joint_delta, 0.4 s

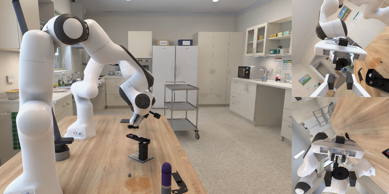R joints 24 6 13 135 105 49 -23, 455 57 252, 1 93 -36, -45 -32 -83, 33. L joints -43 31 44 143 87 90 -39, 456 122 234, 0 -94 34, -59 -27 -76, 22. Camera 425 -1118 524, 5 99 -16, 100 -5 0

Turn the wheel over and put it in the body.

R528461513497277357531492 L429466443500403575538500
